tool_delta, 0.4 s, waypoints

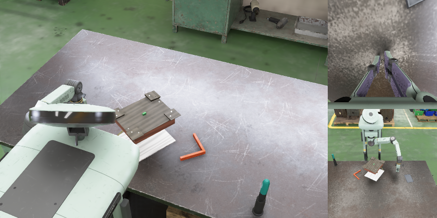R -457 1423 1403, 1 100 0, 62 0 78, 11. Base. Camera 1448, -1 69 73, 100 1 0

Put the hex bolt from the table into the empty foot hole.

R501500508500500500500
